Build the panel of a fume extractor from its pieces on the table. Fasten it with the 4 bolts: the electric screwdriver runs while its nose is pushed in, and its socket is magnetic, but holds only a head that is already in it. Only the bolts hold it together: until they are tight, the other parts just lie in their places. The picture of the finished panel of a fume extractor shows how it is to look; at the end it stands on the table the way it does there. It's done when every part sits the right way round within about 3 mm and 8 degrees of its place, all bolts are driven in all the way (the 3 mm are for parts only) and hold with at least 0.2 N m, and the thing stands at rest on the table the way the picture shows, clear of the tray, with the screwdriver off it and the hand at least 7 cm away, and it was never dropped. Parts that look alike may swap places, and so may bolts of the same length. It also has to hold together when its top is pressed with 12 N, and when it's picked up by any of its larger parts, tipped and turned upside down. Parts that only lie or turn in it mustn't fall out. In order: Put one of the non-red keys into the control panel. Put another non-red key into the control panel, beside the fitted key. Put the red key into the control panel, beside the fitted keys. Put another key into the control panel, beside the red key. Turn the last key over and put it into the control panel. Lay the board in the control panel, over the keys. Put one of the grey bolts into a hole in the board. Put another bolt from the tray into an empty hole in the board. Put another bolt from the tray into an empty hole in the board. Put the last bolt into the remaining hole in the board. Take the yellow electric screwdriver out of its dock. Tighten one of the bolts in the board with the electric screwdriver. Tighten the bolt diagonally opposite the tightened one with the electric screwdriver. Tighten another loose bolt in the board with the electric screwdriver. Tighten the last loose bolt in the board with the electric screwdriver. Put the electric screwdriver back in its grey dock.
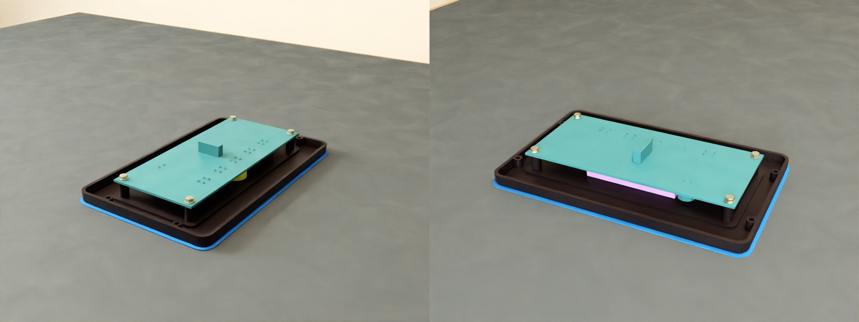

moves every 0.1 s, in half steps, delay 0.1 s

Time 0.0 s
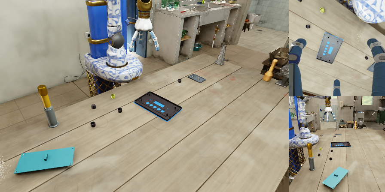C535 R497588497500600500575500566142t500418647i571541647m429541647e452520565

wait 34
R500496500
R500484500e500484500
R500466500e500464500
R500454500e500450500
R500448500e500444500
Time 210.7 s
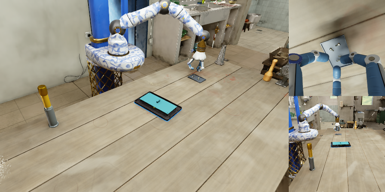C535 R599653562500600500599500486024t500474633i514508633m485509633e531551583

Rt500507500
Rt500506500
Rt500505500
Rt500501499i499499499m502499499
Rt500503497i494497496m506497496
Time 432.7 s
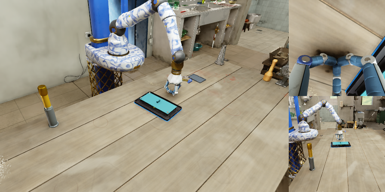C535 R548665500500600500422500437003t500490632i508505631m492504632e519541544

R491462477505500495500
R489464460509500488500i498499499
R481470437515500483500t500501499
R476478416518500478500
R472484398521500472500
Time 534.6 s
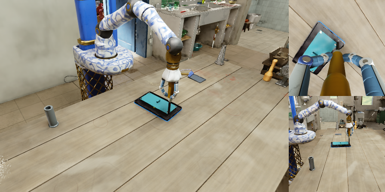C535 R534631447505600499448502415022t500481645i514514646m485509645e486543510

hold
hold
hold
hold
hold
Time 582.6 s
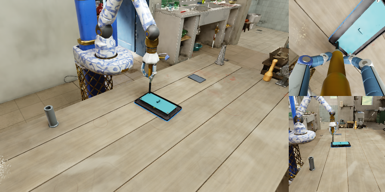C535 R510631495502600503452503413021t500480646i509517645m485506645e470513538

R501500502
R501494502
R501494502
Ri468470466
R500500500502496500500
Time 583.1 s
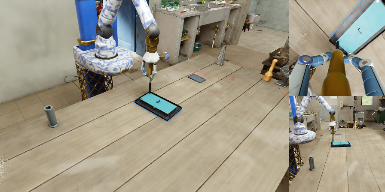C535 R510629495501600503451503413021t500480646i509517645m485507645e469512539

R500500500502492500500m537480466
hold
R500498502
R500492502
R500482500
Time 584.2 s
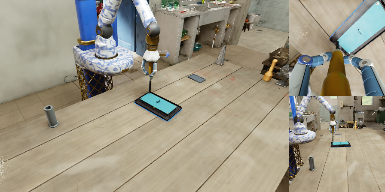C535 R510627495501600504455504411021t500480646i509517645m485506645e468512539

hold
hold
hold
hold
hold
Rm537481466
hold
hold
hold
hold
hold
Ri469469466
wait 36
R500496500
R500488500
R495480497
R484474490
R471470483
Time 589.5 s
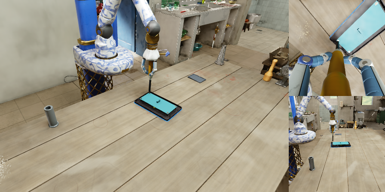C535 R509625494501600504455504411021t500480646i509517645m485506645e467511540

R451470473
R435472463
R422476458
R417478454
R413480452
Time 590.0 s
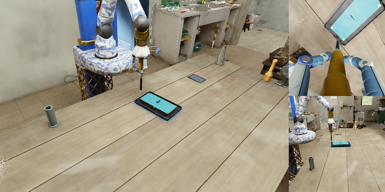C535 R493618486501600504455504411021t500480646i509517645m485506645e459508540

R413480452
R409482451m537481467
R411482451
R414482450
R414484448
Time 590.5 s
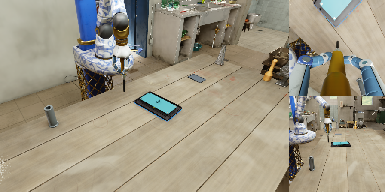C535 R469613472502600504455504411021t500480646i509517645m486506645e452507537

R412484449
R408482448
R409480451m537482467
R407480450
R410482449i469468466
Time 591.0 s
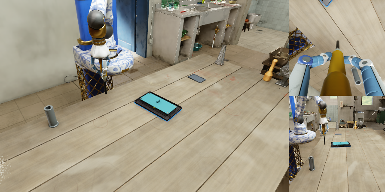C535 R445609458502600504455504411020t500480646i509517645m486506645e448509529

R412484449
R411482453
R410482455
R411484453
R411486451
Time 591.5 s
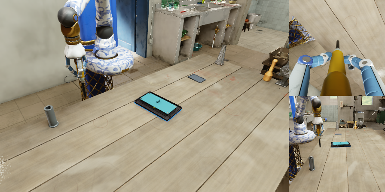C535 R424605447502600504455505411020t500480646i509517645m486506645e443514518

R413482452m536483468
R413480452
R414480450
R416482448
R426486457
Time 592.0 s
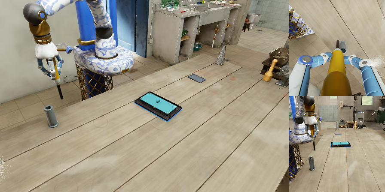C535 R398600432502600505455505411020t500480646i509517645m487505645e432524504

R440486467
R458488477
R474492487
R491494496
hold
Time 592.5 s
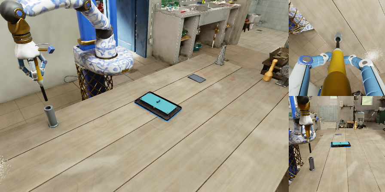C535 R386598425502600504455505411020t500480646i509517645m487505645e422534495

Ri469467465
R500498500
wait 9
Ri470467465
hold
hold
hold
hold
hold
hold
Rm536484469
Ri470466465
hold
hold
hold
hold
hold
hold
hold
hold
Rt500533478
hold
hold
Ri469466464
Rm535484470
hold
hold
hold
R500498500
R502506500
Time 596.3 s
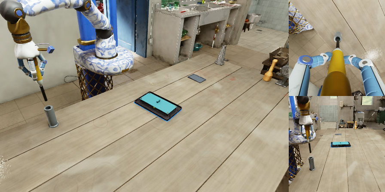C535 R385597425501600504455504411020t500480646i509517645m487505645e422534495

R502514500
R500526500
R500536502
R499544504500500502500
R499550504
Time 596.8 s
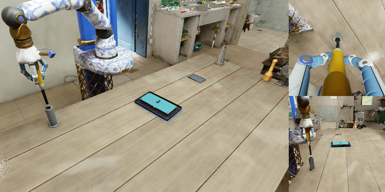C535 R385602425501600504455504411020t500480646i509517645m487505645e423535495

R498556501m535485471
R498558501
R501562504
R503558503
R502552500
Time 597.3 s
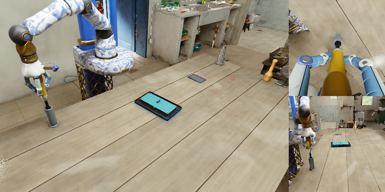C535 R385619426501600504454504411019t500480646i509517645m487505645e423537493

R500544500i469465463
R500532500
R501524502t501534478
R502518500t501534478
R500512500t501534478
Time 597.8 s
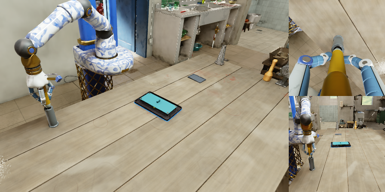C535 R385631426501600504454504411019t500480646i509517645m487505645e423541490

R500508500t501534478
R500506500t501534478m534485472
R500504500t501534478
Rt501534478
Rt501534478
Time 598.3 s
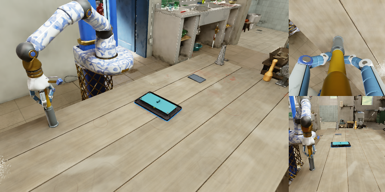C535 R386634425500600504454504411019t500480646i509517645m487505645e423542490

Rt501534478
Rt501534478
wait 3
Rt501534477i469465462
R500500500t501530482i468470466m529486478
Rt500513494i486485490m514494492
Rt500499500i500500501m501500500
Rt500499500i501500500m500501500
Rt500499500i501500500m499501500
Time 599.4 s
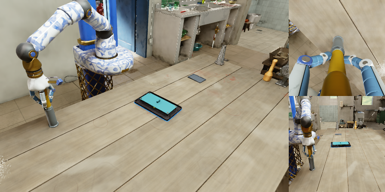C535 R385634425500600504454503411023t500478646i510518646m485506646e423542489

Rt500499499i502500499m499501499
Rt500496499i504501499m496503499
Rt500489500i514503500m489508500
Rt500485500i522504500m485511501
Rt500486501i520502501m485510501
Rt500493501i512500501m490507501
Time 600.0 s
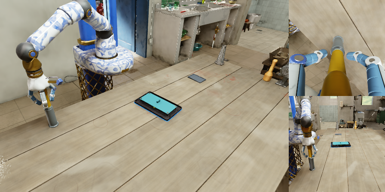C535 R385634425501600504454503411045t500467646i523521646m476513646e423542489

hold
hold
R500490502i500499500
R500476502
R500454502
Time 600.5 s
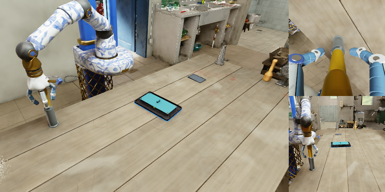C535 R385632426501600504454504411064t500460647i535520646m466520647e423542490

R500436500
R500426500e507480512
R499422498
R501420496
R502422499
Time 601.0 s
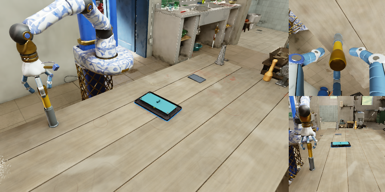C535 R385614425500600503455503411064t500460647i535520646m466520647e424537493

R502438499
R502460499
R500480498
R500492500
hold
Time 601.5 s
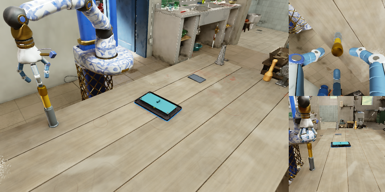C535 R386602425500600504454503411064t500460647i535520646m466520647e424534495

hold
hold
hold
hold
hold
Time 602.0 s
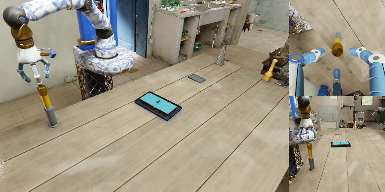C535 R386602425501600504454503411064t500460647i535520646m466520647e423534495

hold
hold
hold
hold
hold
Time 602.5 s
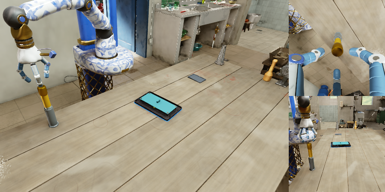C535 R386602425501600504454504411064t500460647i535520646m466520647e423534495

done
